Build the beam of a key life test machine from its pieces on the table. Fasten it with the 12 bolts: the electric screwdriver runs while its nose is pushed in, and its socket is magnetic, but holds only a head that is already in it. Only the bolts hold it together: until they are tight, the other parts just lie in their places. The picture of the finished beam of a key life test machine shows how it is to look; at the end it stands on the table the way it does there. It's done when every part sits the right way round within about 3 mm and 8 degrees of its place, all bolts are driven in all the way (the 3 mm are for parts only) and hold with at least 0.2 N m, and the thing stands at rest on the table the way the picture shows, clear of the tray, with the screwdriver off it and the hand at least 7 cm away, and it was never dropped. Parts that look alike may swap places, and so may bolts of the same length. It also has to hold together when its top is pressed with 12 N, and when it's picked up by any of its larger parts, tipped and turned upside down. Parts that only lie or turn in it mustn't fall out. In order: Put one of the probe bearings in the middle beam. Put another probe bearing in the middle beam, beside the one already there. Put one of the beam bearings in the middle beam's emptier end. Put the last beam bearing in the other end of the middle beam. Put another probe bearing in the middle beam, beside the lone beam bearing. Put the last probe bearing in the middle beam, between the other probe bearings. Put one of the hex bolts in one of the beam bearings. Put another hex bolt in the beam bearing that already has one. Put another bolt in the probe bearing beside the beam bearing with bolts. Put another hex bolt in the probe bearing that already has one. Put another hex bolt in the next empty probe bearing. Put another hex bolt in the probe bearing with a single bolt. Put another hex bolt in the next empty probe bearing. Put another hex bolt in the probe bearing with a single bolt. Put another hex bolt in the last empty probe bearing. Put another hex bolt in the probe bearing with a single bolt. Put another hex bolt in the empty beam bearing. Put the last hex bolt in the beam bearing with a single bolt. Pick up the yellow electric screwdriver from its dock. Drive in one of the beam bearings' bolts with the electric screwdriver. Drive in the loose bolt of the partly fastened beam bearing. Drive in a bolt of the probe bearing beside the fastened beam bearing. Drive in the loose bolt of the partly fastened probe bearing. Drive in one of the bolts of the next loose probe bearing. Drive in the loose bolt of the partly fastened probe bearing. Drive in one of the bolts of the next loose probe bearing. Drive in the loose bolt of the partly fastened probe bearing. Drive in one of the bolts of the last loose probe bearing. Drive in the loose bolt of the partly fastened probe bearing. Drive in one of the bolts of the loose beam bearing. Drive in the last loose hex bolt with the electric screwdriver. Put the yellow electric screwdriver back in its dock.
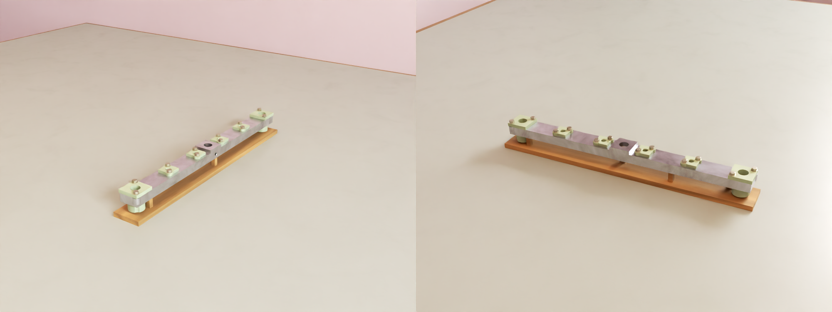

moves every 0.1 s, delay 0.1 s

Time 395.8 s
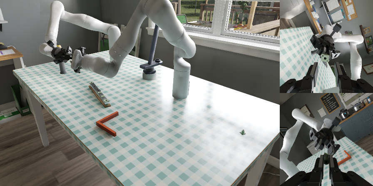C526 R401583532566492425439553441009e355533646 L411582522435509575525409533033e515516458

L492502507502499503500
L492503507502499503500
L492501507
L494501506
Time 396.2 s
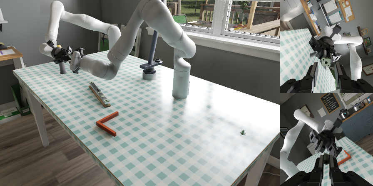C526 R401583532566492425439553441009e355533646 L408583525434505575528409531033e512520457

L495500505500500501500
L496501503
L497500503
hold
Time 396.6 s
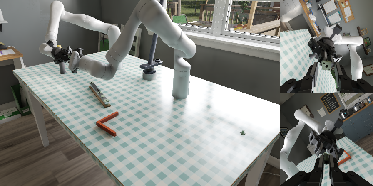C526 R401583532566492425439553441009e355533646 L406583527434504575529410531033e511521457

hold
L500500500
hold
L500500500500500500467
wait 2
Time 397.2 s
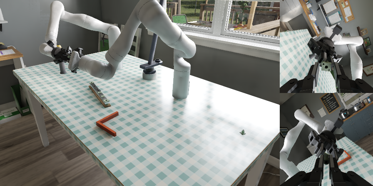C526 R401583532566493425439553441009e355533646 L406583527434504575529410531019e510521457

hold
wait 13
R500500500500500500515
R500500500500500500513
hold
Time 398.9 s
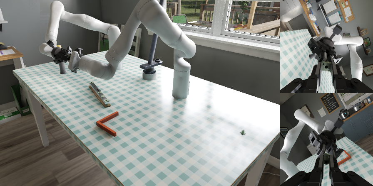C526 R401583532566492425439553441009e355533646 L406583527433505575529410531018e511521457

hold
hold
hold
L501500499
R499500502 L503500497
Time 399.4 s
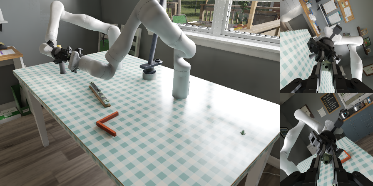C526 R401583532566492425439553441023e355533646 L406583527434504575529410531018e511521457

R496501505 L506500494499500500500
R492501509 L510501491497500500500
R488501513 L513503490493501500500
R485502517 L516505492489502500500
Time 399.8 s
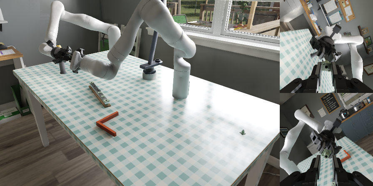C526 R398584536566492425439553441023e355533649 L410584523434508574529411536018e514518457

R482502520 L518508498485503500500
R481500522 L519512503481504501500
R481500522 L517514510478505501500
R484500518 L513517516477506500500
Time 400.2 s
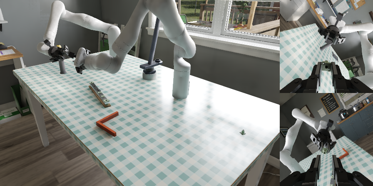C526 R390584545565493425439553441023e354532656 L418589524437526573533424556018e518507464

R489501513 L511518519476507500500
R492500509 L509519520477508500500
R495500506 L508518520477508500500
L507519521478509499500
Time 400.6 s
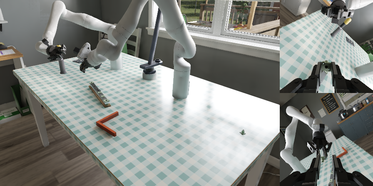C526 R387584549566493425439553441023e354533659 L422597532445550567541446574018e516497477

L507518521478511499500
L506519520478512498500
L505518519479512498500
L506519519480513497500
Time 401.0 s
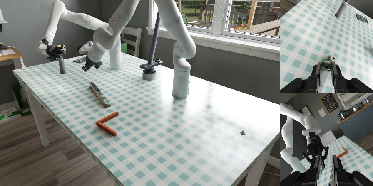C526 R387584549566492425439553441023e354533659 L424605541457570557553469579018e511490493

L506520519480513497500
L505521519480514497500
L504521518481515496500
L503522515482515495500
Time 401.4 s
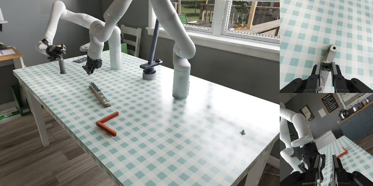C526 R387584549566492425439553441023e354533659 L427614548470585543568488572018e504488510

L503524513483514495500
L503525511486513496500
L502525507489511496500
L502522503492507497500
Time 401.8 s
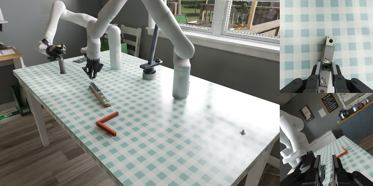C526 R387584549566492425439553441023e354533659 L427624552483594529580497559018e495491524

L501517502495504498500
L501512501
L501507500
L500503500500500500500
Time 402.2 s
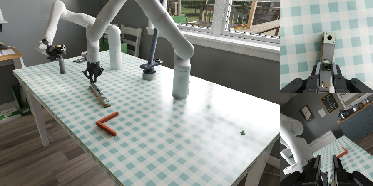C526 R387584549566492425439553441023e354533659 L428629553485596525583498556018e492494527

hold
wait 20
L501501500
L501503500
L501505501500500499500e497502505
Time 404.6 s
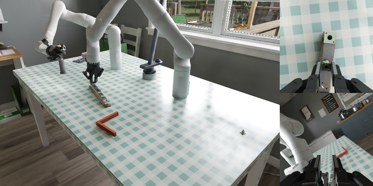C526 R387584549566492425439553441023e354533659 L428629553485596525583498556018e491494527

L501506500
L501505501
L500504500499500500500
L500502500
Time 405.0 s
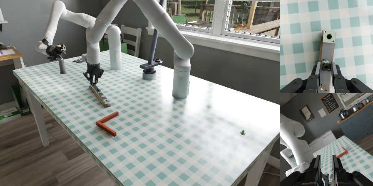C526 R387584549566492425439553441023e354533659 L428632553486596525583497556018e490495528

L501501499
L501501498
L501501499499500500500
L500501500496500497500
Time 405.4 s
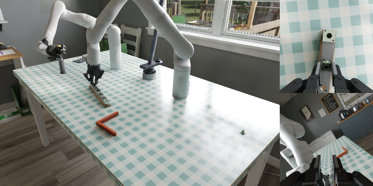C526 R387584549566492425439553441023e354533659 L428632553486596525583498556018e490495528

L500501501491500495500
L499502502487500493500
L499502503486500493500
L498502503487500493500
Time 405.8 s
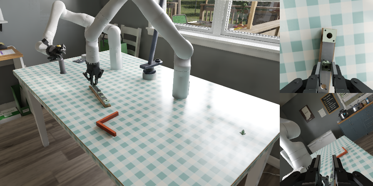C526 R387584549566492425439553441023e354533659 L428633553494599511582499557018e488498543

L498501502490500495500
L499501502494500497500
L499500501
L499500501499500500500
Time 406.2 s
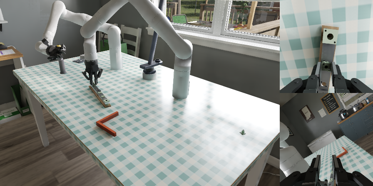C526 R387584549566492425439553441023e354533659 L428633554500600499582500557018e486501551

hold
hold
hold
L500501500
L500504501
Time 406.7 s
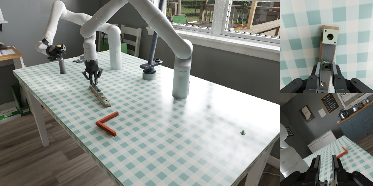C526 R387584549566492425439553441023e354533659 L428633554500600498582501557018e486501552

L500505501
hold
L500502501
hold
